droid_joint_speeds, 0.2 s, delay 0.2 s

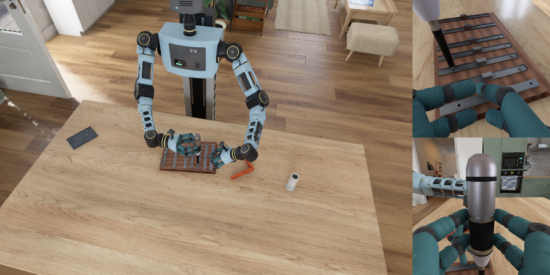R joints 46 -2 -40 48 119 -61 -3, 547 156 179, -3 100 1, 100 3 0, 25, tips 19 -21 131, 19 21 130, -19 21 130, -19 -21 130. L joints 39 40 -35 60 105 -91 -7, 504 223 56, -13 -81 -57, -99 15 0, 0, tips 2 -1 132, 19 -13 105, -19 -13 106, -19 13 106. Torso joints 661. Base. Camera 1276 384 1166, -62 -15 -77, -23 97 -1

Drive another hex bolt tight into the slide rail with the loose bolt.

[0.00, -0.01, 0.01, -0.04, 0.00, -0.02, -0.04, 0.91, 0.000, 0.000, 0.000, 0.000, 0.000, 0.000, 0.000, 0.000, 0.000, 0.000, 0.000, 0.000, 0.00, 0.00, 0.00, 0.00, 0.00, 0.00, 0.00, 1.00, 0.000, 0.000, 0.000, 0.000, 0.000, 0.000, 0.000, 0.000, 0.000, 0.000, 0.000, 0.000, 0.000, 0.000, 0.000, 0.00]
